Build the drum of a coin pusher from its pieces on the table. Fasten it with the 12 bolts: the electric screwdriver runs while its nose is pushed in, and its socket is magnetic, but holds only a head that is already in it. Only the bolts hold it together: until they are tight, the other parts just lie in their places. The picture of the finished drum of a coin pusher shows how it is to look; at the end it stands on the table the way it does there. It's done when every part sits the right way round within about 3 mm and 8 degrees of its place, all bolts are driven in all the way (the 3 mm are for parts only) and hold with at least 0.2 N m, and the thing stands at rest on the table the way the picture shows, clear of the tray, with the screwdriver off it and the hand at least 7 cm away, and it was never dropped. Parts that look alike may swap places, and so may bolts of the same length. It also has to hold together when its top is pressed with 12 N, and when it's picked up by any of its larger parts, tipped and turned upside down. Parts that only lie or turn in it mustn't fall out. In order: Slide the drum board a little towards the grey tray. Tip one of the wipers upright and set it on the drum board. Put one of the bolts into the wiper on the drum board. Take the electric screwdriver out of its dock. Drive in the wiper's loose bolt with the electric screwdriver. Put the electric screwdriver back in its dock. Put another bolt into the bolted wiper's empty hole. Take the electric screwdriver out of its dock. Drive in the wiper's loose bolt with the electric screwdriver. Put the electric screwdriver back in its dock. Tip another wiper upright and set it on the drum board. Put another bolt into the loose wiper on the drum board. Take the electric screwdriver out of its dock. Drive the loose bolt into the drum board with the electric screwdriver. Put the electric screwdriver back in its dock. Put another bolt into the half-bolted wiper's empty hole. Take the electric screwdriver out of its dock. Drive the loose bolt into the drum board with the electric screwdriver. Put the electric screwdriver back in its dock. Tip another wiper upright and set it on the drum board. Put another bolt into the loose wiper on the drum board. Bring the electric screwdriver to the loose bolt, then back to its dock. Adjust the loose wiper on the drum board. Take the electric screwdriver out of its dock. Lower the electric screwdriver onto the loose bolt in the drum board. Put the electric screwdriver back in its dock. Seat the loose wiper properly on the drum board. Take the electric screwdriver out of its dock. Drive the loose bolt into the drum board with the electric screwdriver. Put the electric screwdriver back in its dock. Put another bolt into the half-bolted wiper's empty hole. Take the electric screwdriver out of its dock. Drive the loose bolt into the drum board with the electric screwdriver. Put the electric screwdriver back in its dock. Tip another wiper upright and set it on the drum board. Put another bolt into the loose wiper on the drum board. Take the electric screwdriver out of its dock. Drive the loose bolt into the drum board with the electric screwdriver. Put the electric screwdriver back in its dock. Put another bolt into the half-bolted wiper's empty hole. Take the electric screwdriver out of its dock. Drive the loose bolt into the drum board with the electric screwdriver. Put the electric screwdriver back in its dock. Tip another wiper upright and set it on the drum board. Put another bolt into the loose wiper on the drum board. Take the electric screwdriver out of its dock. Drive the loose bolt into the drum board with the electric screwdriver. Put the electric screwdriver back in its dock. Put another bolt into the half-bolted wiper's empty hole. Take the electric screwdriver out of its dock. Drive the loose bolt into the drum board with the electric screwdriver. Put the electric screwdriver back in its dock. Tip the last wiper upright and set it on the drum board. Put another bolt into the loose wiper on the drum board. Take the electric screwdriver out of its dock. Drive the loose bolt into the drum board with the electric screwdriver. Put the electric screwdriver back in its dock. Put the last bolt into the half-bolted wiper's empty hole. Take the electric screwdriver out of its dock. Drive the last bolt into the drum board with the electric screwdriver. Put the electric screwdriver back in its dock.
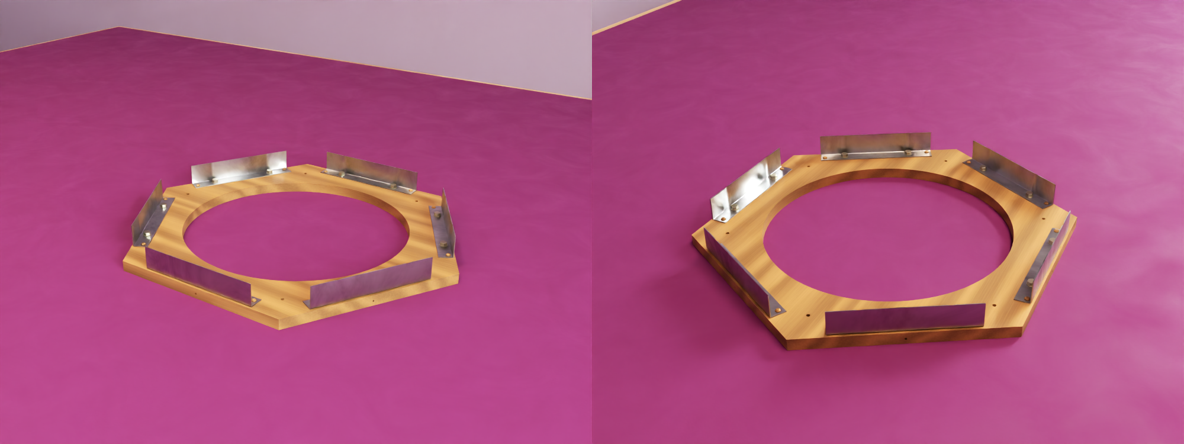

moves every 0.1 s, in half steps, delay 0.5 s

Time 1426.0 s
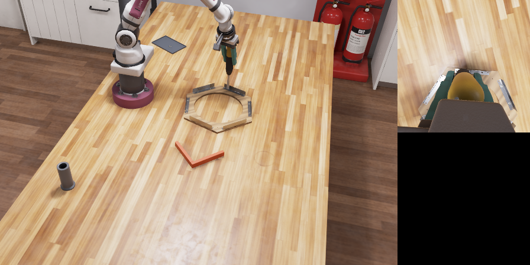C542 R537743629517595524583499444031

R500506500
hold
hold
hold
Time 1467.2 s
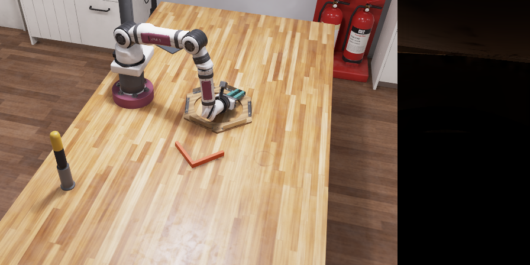C542 R549774621554523581416501555012

R492478489500500500511
R493468488
R494466490
R494470493
R496480494
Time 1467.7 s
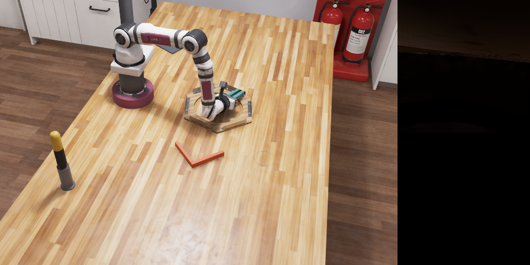C542 R548773620554523581416501555011

hold
hold
hold
hold
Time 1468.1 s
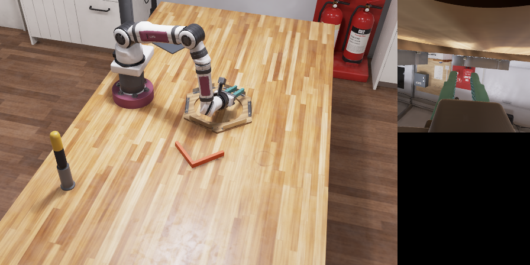C542 R547766618554523581417501555022

hold
hold
hold
hold
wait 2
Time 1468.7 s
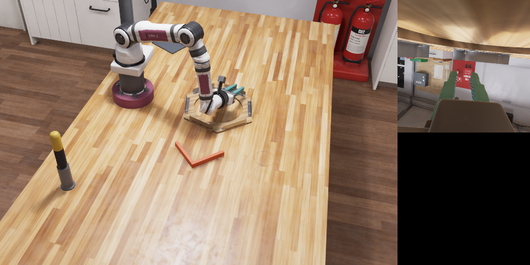C542 R546765618554523581416501555022

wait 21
R494494488
R484488473
R464484454496500500500
R444482440489498499500
R430482429481496498500
R424484427478496496534
R421484427475496497500
R419484428471496500500
R416484429471496502500
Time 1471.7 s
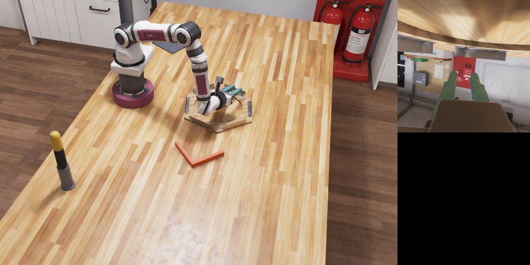C542 R543763613554524581417501555022

R413484430471496502500
R414484433470496503500
R414484433467498504500
R414484433466498506500
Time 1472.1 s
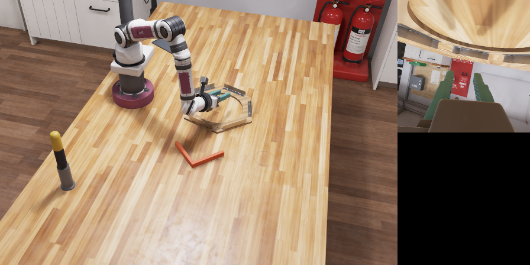C542 R526759596554536576416513553047

R414484435467498509500
R414484435468498511500
R414486435468498511500
R414486435468500511500
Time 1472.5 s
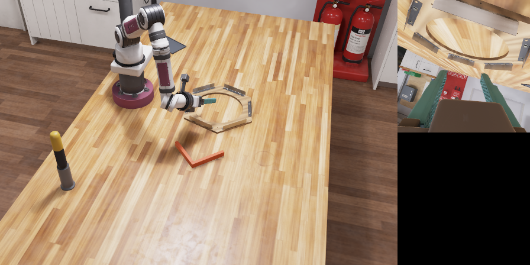C542 R508756582552552567415523548056

R412486434467500513500
R411486436466500515500
R411486436467502518500
R411486436467502518500
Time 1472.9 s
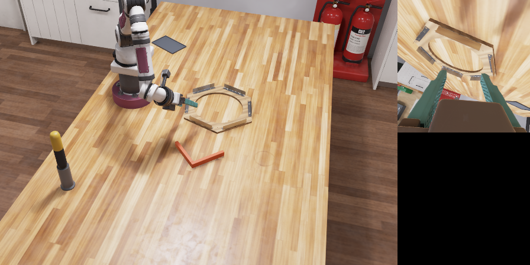C542 R490752568549569553414529542056

R411486436468502520500
R410486438467502522500
R410486438469504523500
R410486438469504523500
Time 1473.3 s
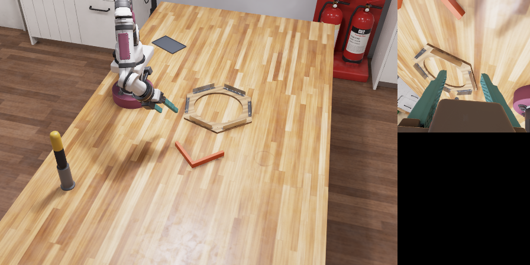C542 R472749555544583535412531536056

R410486438470504526500
R407486439472504527500
R406486438472504527500
R407486440474504527500
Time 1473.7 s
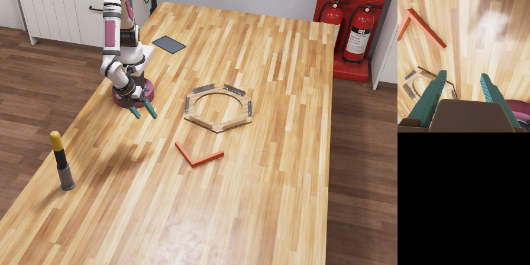C542 R454746542533593514409527531056

R404486441475504530500
R404486441477504529500
R406486442478504527500
R402488445483504521500
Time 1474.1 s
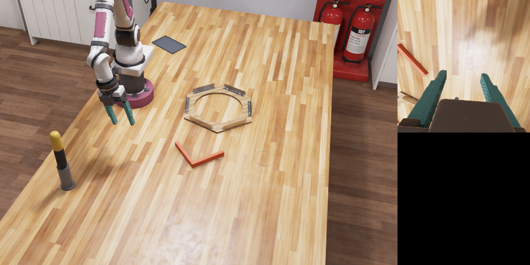C542 R435743529517598495406518529056

R403492448490504515500
R423510435
R452526420
R471528422496500503500
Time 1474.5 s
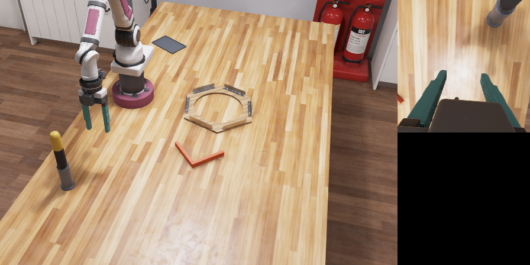C542 R416740517499598479405506530056

R480518435
R486510454
R490506469
R495502482
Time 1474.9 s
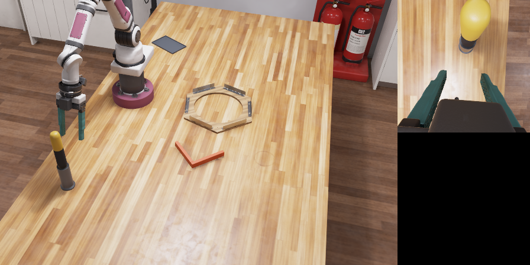C542 R399741505491596474405500531056

hold
hold
R501500498
hold
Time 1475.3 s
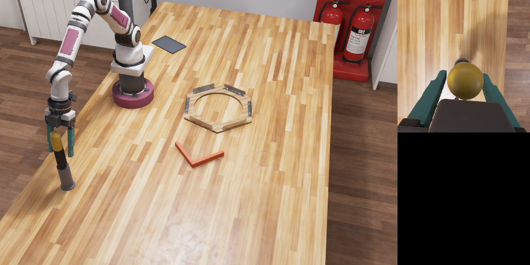C542 R395744494490596473405499531056

R500500500500500500460
R500500500500500500460
R500500500500500500460
R500500500500500500460
hold
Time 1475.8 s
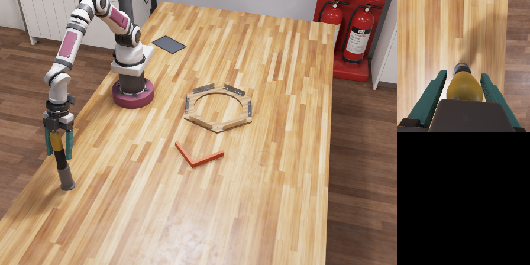C542 R394744492490596472405499531056

hold
hold
hold
hold
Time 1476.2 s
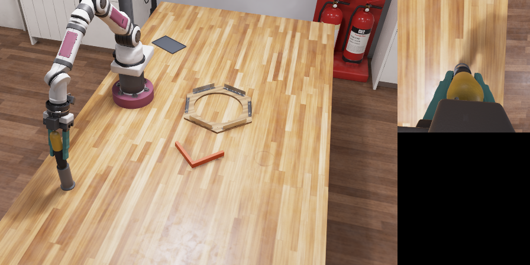C542 R395744492490596472405499531031

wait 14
R497486501
R500466500
R500440500
R501422498
R500422500
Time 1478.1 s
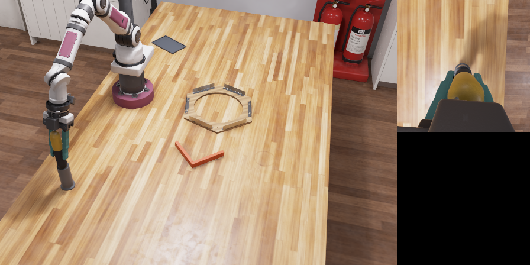C542 R395744492491596472405500531031

R501430498
R501444498
R503456499
R513472506
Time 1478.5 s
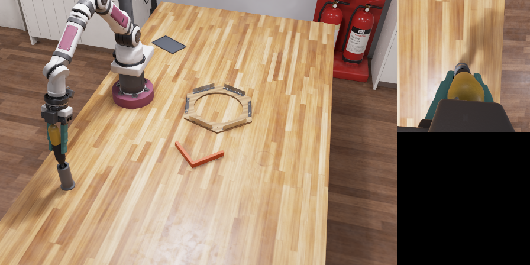C542 R394734492490596472405499531031

R524484514
R538494522500496500500
R549498532502488501500
R564500542503478499500
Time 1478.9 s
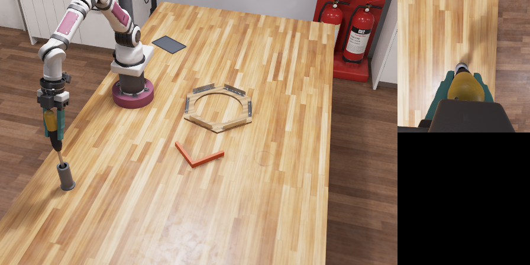C542 R395722492490596472405499531031

R577502552503466499500
R585504558504458497500
R588504562505452498500
R589504564504450500500
